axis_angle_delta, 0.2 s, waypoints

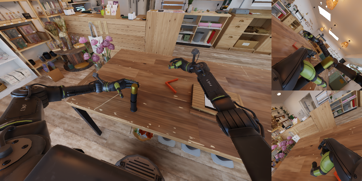R 748 -32 186, 13 90 -42, 99 -15 0, 32, tips 16 15 108, 16 79 109, 6 44 74, -10 40 66, -21 39 60. L 431 160 172, -48 -87 8, -87 47 -14, 96, tips 15 12 123, 21 -106 124, 4 -106 126, -13 -107 121, -28 -103 103. Base. Head 17 47. Camera 100 25 545, 65 20 -73, 29 -96 0

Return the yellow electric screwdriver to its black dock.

right position: 0.0 0.0 0.0; gripper: 3.2; thumb: 0.0 0.0 0.0; index: 0.0 0.0 0.0; middle: -0.1 0.0 0.0; ring: 0.0 0.0 -0.1; little: -0.1 0.0 -0.1
left position: 0.4 0.8 0.0; rotation: -0.27 0.07 -0.96 0.1; thumb: 0.0 0.0 -0.1; index: -0.1 0.0 0.1; middle: 0.0 0.0 0.0; little: 0.0 -0.1 0.0
head: -0.1 0.0
